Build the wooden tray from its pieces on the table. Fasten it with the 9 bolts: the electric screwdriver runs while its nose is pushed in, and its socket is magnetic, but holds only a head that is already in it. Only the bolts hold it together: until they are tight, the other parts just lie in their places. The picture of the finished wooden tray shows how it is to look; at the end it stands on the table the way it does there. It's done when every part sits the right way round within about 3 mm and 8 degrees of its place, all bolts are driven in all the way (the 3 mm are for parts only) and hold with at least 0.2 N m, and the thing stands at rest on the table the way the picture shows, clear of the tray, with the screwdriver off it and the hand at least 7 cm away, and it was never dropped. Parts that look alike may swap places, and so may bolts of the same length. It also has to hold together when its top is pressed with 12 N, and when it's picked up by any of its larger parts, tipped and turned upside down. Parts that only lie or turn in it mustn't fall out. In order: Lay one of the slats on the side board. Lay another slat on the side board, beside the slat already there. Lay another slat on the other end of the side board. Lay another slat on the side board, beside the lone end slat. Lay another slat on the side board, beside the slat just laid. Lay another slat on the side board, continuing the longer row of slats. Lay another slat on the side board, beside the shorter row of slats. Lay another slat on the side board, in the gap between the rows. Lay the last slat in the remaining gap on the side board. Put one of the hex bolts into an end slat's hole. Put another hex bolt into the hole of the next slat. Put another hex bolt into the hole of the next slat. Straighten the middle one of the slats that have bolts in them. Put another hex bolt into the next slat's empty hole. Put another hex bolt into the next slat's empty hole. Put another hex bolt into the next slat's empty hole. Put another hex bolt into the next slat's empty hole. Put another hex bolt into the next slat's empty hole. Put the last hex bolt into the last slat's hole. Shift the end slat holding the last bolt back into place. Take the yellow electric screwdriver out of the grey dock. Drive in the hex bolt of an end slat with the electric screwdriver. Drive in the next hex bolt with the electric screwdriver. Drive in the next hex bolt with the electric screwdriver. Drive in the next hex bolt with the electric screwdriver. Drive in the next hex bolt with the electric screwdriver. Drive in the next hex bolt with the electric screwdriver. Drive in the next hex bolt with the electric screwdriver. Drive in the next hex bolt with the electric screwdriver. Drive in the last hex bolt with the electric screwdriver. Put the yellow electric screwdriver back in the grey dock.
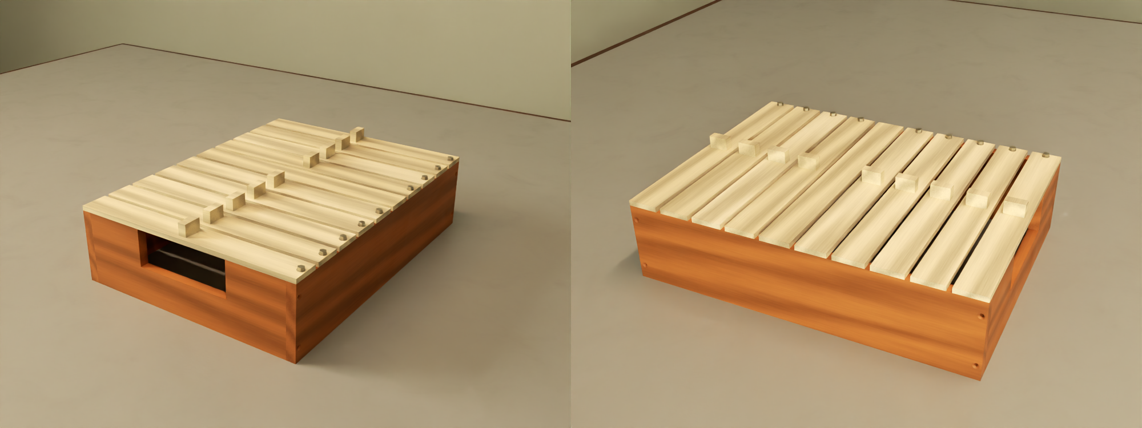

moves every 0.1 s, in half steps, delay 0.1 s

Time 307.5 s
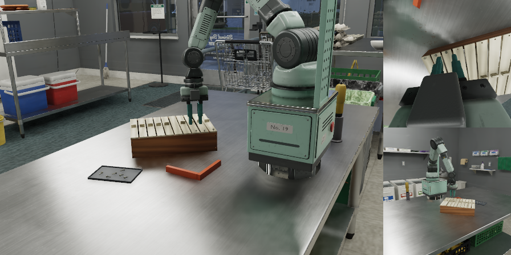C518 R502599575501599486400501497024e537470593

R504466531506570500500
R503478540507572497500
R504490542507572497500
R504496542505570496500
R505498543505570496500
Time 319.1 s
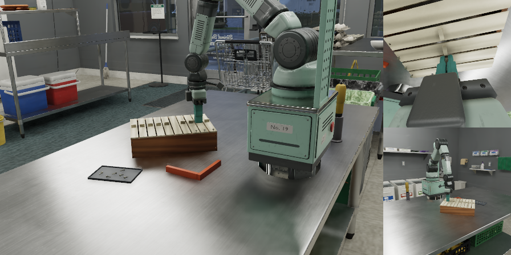C518 R505607600501600500483500599007e529471587

hold
hold
hold
hold
hold
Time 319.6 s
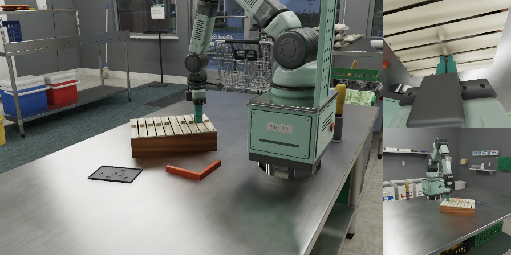C518 R505607600501600500483500599007e529471587

hold
hold
hold
hold
hold
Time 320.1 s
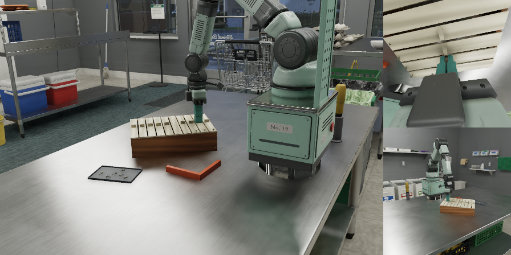C518 R505607600501600500483500599007e529471587

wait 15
R500504500500500500517
hold
hold
hold
hold
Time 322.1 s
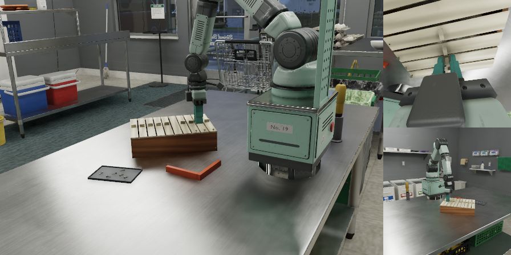C518 R505607600501600500483500599024e529471587

hold
R500494500
R499474498500498500500
R494454490500496500500
R479446470499492498500
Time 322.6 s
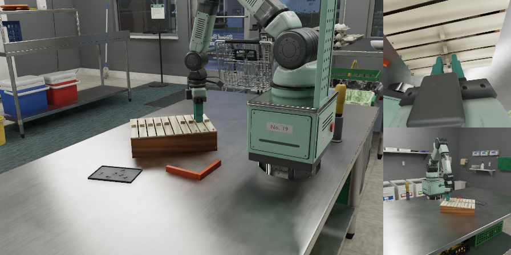C518 R505604600501600500482500598024e530470586

R461452447499488498500
R445470430499484498500
R440486423499484498500
R433496417501482497500
R432498415501480497500
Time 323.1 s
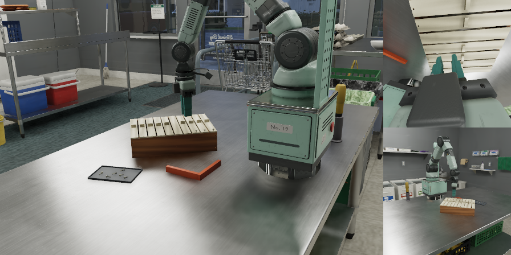C518 R492595584502600500471501596024e529464575

R432500415502478499500
R435500417500478500500
R438500418499476498500
R437500420501476497500
R433502417502476499500
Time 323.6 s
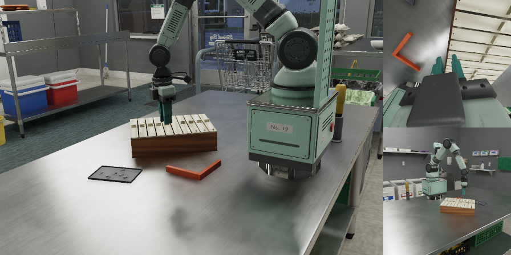C518 R475595562504600502451500587024e519467562

R435506417502478499500
R434510415502478499500
R435516417502478499500
R437526420499478498500
R441536425499480498500
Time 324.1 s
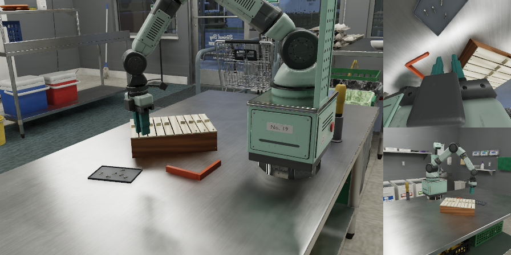C518 R456598539505600504433500574024e506479548

R446552433502482499500
R457566442503484501500
R471576460501486502500
R483572479500490500500
R492562492500494500500
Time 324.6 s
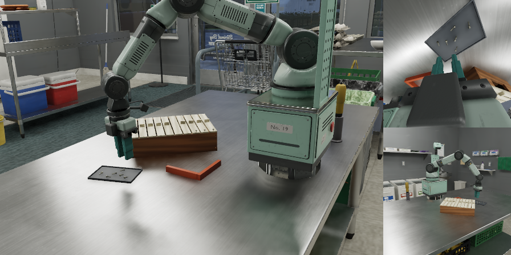C518 R446613526505600506424500565024e498494540

R497546499
R498526501
hold
R500500500
hold
hold
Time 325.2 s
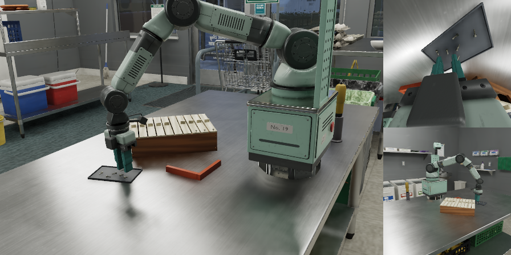C518 R445621526505600506423500564024e495502539

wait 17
R500500500500500500488
R497502499500502500500
R495504498500504500500
R492506497500506500500
R491508495
R493508494500502500500
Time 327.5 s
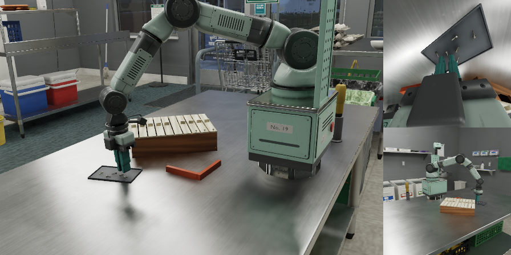C518 R444622525505600506425500566012e494504538

R494508496
R497510497
R497510497
R496508495
R496506495
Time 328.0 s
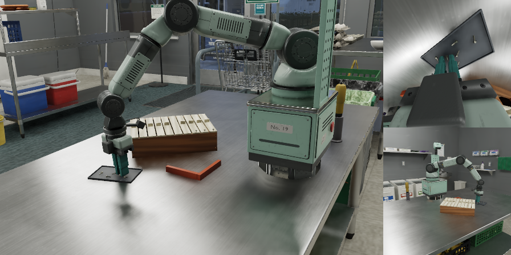C518 R443625524505600506425500566012e493507537

R497506497
R497508499
R500500500
hold
hold
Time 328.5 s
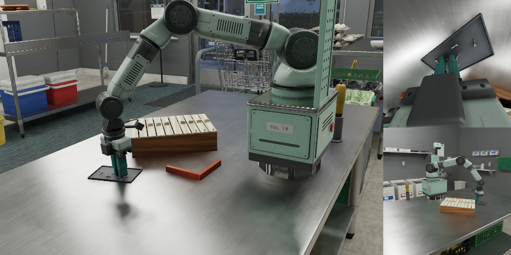C518 R442625524505600506425500566012e493507537

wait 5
R500502500500500500488
hold
hold
hold
hold
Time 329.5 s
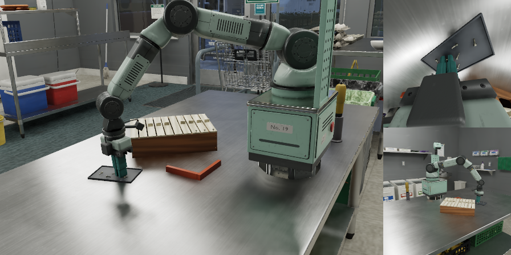C518 R442625524505600506425500566006e493508537

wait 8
R501498502500496500500
R503488503500482500500
R503482503500466500500
R506486504500446500500
R506494504500432500500
R506500504500428500500
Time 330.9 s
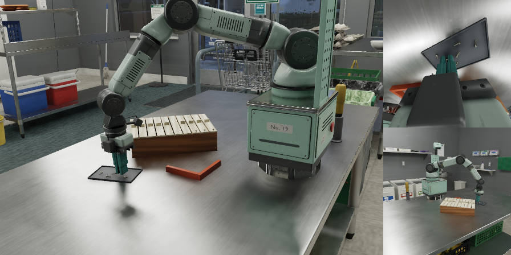C518 R443623524504600507412500547006e494505539

R504502505500430500500
R506502504500428500500
R506504504500438500500
R503512503500460500500
R503516501500480500500
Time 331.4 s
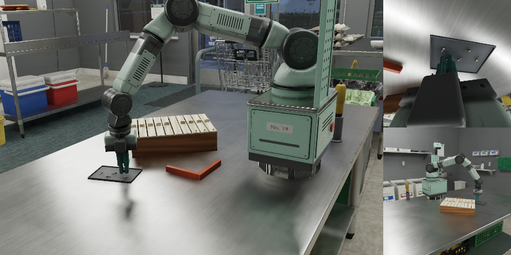C518 R445623525499600508402500482006e494504544

R502512499500492500500
hold
hold
R500502500500500500500
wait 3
R500502500500500500515
R500502500500500500507
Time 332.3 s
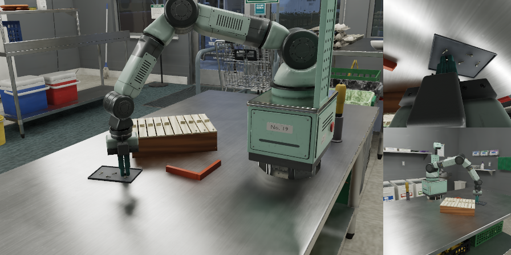C518 R445625525499600508403501476006e494505545

hold
hold
R500498500503500501511
R498486501510500502500
R500476500519500505500
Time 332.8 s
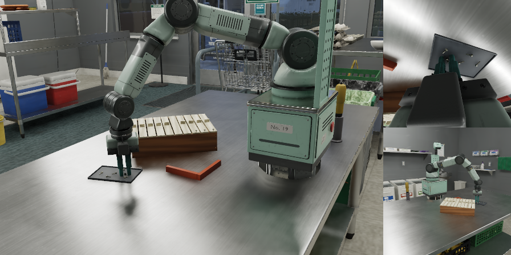C518 R445625525498600509403500476020e494505544

R500472500536500509500
R500474500553500513500
R499476498561500516500
R500478500563500517500
R500478500565500516500
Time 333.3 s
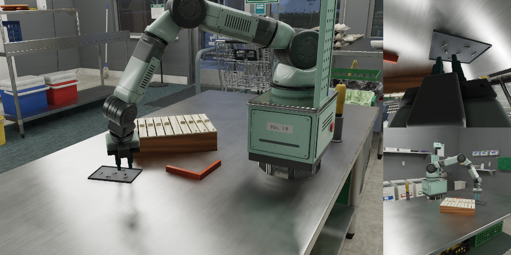C518 R445618526488584552403500476024e499503513

R500480500561500516500
R502488495556500514500
R504498494546500511500
R505512496532500509500
R502520499518500506500
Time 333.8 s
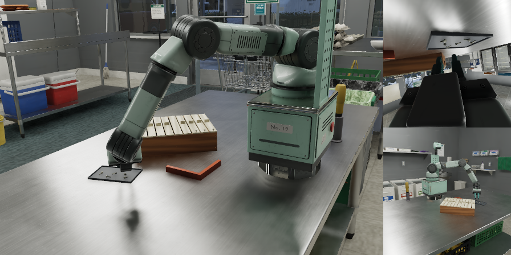C518 R445616524480553583403500476024e504520493

R500516500510500502500
hold
hold
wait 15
R500500500500500500488
R500504500
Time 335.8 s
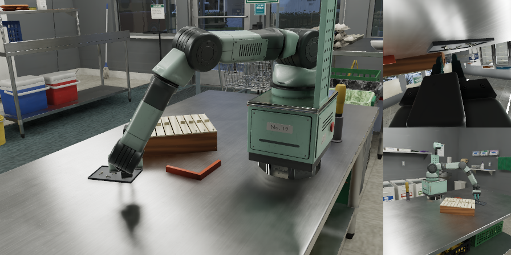C518 R445618524479549585403500476024e505524492

R499508503
R498512505
R498512505
R500510504
R498510505
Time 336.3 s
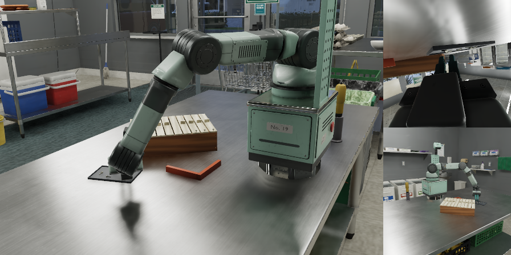C518 R445620525479549585403500476012e504526492

R498510505500502500500
R497510503
R499508503
R499506503
R500506504
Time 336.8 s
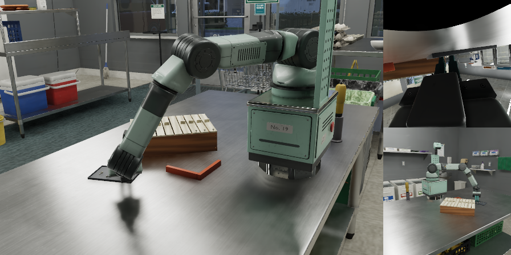C518 R445622526480549585403500477012e504529493

R500506504
R502500499
hold
hold
hold
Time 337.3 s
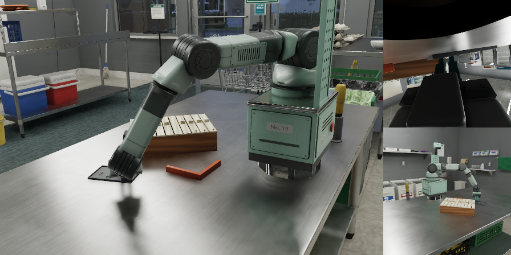C518 R445623526480549585403500477012e504529493

hold
hold
hold
hold
R500502500500500500488
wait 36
R500492500497500499500
R501470502496500500500
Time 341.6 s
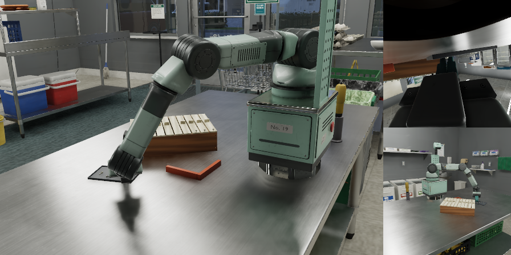C518 R445623526480549585403500477006e504529493

R503442507490500498500
R510422518481502495500
R519416529471502493500
R530422546464502491500
R539438557461502490500
